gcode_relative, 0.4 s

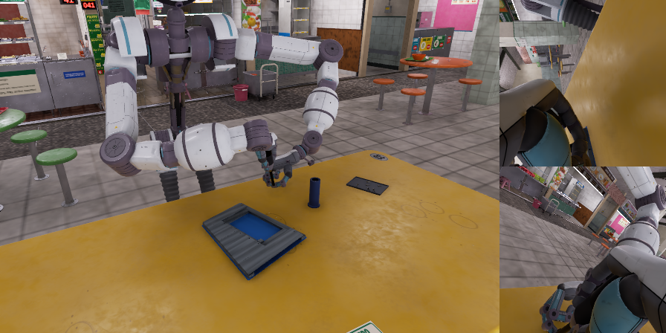R 483 194 934, -23 25 -94, -67 66 34, 24, tips 21 30 153, 34 73 154, 9 77 154. L 459 231 806, 60 -59 -54, 71 71 0, 0, tips 24 -50 133, 28 -66 135, 9 -55 81. Base. Camera 1529 -368 1458, -83 38 -42, 43 90 -3

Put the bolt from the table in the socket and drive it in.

T1 G91 G1 X0.9 Y-1.1 Z-0.9 A0.0 B0.0 C0.0 S9.3
